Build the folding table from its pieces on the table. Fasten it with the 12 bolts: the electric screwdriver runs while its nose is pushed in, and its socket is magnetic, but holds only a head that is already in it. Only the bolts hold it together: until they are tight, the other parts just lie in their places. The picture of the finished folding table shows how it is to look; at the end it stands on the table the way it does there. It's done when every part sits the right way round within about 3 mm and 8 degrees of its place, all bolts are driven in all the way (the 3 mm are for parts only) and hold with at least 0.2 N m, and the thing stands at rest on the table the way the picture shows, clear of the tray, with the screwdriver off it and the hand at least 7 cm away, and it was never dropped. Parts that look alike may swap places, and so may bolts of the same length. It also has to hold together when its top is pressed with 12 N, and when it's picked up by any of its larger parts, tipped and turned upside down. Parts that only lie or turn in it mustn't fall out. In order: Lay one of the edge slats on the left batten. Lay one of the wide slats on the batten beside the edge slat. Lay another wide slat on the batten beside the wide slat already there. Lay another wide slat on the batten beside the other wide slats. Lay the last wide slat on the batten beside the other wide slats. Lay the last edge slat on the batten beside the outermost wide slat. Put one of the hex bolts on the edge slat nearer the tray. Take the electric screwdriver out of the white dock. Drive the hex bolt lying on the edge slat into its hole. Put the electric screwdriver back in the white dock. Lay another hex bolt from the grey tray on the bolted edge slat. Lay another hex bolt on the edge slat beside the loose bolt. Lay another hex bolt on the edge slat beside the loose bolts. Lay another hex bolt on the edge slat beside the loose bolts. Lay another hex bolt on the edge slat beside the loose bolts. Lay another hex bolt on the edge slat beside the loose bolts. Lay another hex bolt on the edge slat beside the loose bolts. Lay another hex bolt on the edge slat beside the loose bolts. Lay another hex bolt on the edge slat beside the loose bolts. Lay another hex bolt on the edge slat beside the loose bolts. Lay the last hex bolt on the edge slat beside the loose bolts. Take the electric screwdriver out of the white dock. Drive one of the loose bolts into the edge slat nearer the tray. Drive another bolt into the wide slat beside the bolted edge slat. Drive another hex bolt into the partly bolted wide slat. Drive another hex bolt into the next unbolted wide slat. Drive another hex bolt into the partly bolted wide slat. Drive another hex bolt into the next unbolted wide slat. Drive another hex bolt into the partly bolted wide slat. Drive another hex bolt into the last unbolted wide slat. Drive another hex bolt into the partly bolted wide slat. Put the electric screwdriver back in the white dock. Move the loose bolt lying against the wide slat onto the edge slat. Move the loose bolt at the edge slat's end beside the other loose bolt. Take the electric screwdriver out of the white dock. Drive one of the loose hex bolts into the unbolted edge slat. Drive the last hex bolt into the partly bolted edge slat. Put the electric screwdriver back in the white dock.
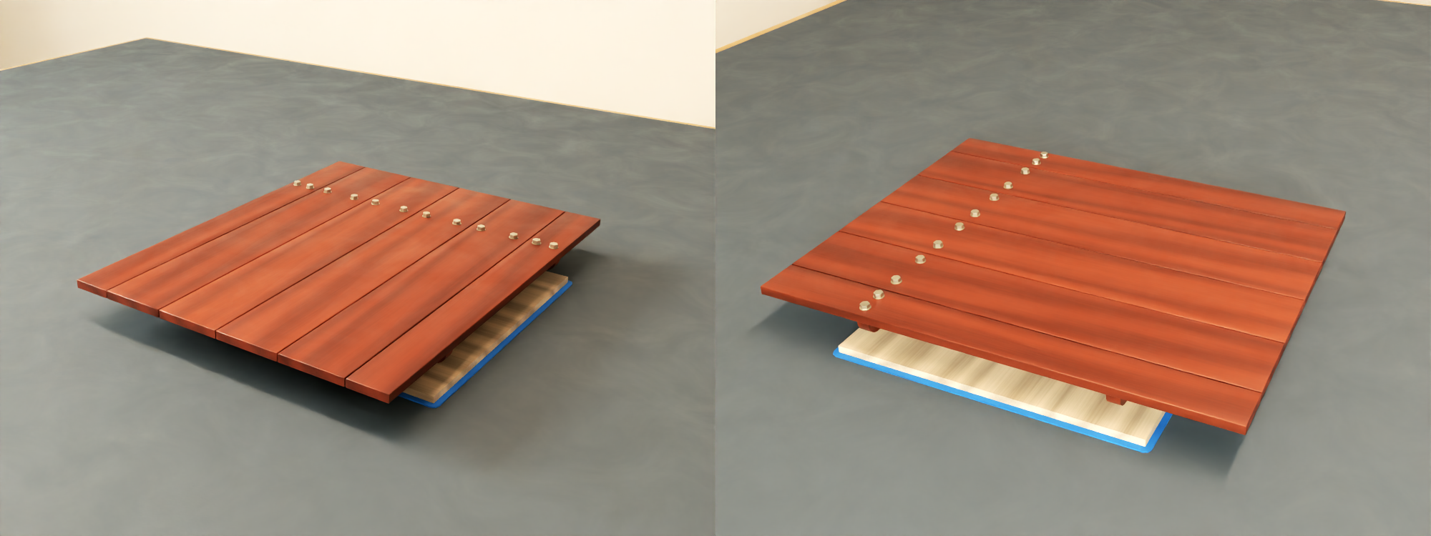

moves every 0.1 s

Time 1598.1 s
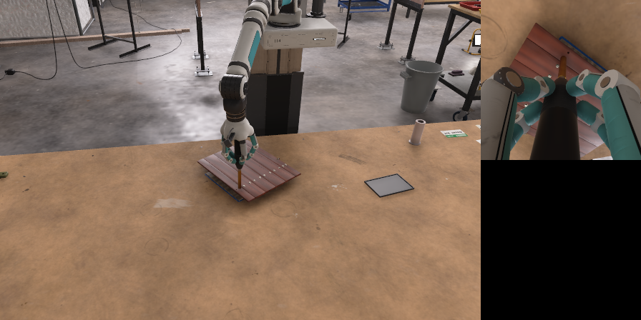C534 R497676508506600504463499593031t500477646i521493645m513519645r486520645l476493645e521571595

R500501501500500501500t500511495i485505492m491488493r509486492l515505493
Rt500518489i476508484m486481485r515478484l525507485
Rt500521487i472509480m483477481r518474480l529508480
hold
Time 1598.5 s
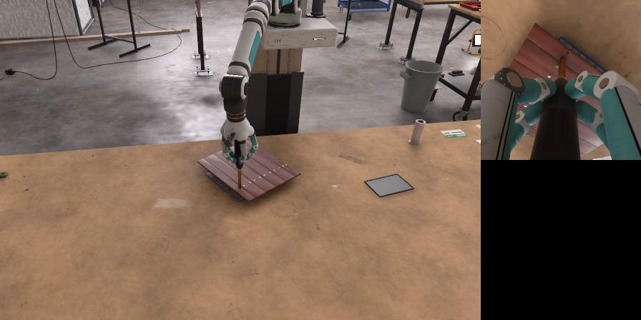C534 R497676508505600504463498593027t500479645i519494644m512517644r487519645l478493645e521571595

R500499502l529508481
R500494502t500521488m484478482
R500489501
R501483501m483478482
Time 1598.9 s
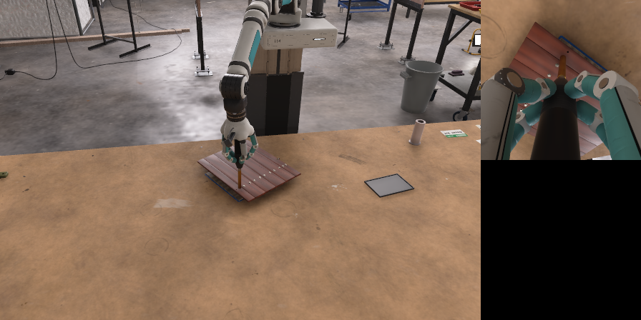C534 R497676508505600504463498593027t500479645i519494644m513517644r487519645l478493645e521569595

R501477501r517474480
R501477502r516474480l529507481
R501481501
R500487501t500521487
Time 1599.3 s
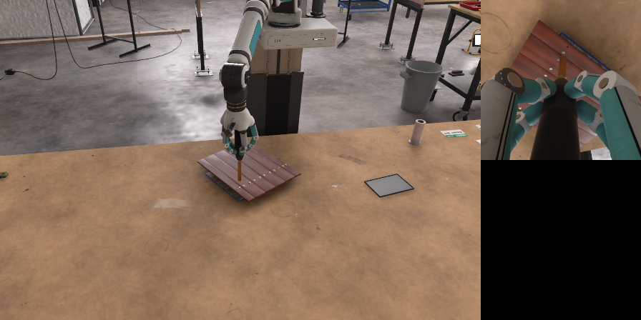C534 R497667508505600504463498593027t500479645i519494644m513517644r487519645l478494645e521564596

hold
R500498501i473510481
hold
Rl529506481
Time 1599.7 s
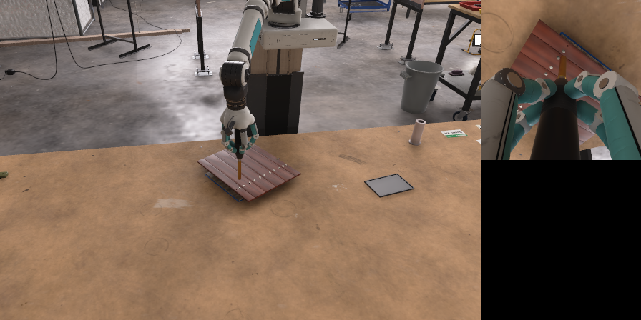C534 R497666508505600504463498593027t500479645i519494645m513517644r487519645l478493645e521563596

Rr516473479
Rm483479482
hold
Ri473509481
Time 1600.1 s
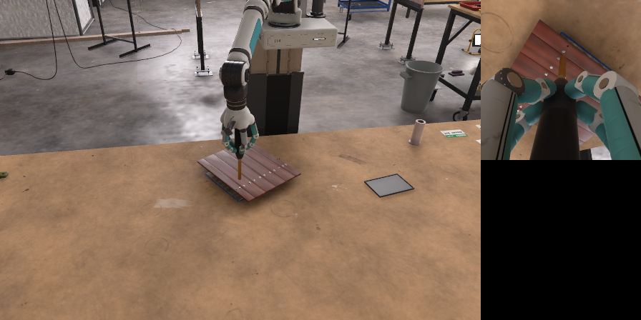C534 R497666508505600504463498593027t500479645i519494644m512517644r487518645l478493645e521563596

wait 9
Rl530507480
hold
Rm483479483
hold
hold
hold
Ri473508482
hold
hold
hold
hold
hold
hold
Rm484479483
hold
hold
hold
hold
hold
hold
Rr516473478
hold
hold
hold
hold
hold
Ri474508482
hold
hold
Rt499521487
